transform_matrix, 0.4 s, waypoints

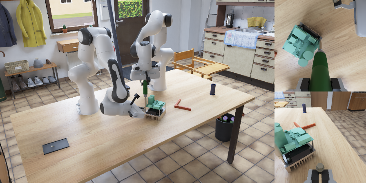R 512 -155 144, 16 95 -27, 99 -17 1, 4. L 412 -58 272, 0 0 -100, -42 -91 0, 30. Camera 1549 -870 845, -76 50 -41, 56 83 -3
right matrix: 0.037 0.986 0.163 0.512 0.273 -0.167 0.948 -0.155 0.961 0.009 -0.275 0.144; gripper: 0.004
left matrix: 0.909 -0.417 -0.004 0.412 -0.417 -0.909 -0.003 -0.058 -0.002 0.005 -1.000 0.272; gripper: 0.030

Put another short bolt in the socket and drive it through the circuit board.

right matrix: 0.041 0.985 0.171 0.515 0.219 -0.175 0.960 -0.145 0.975 -0.002 -0.223 0.142
left matrix: 0.908 -0.418 -0.001 0.412 -0.418 -0.908 -0.003 -0.057 0.000 0.003 -1.000 0.267; gripper: 0.000
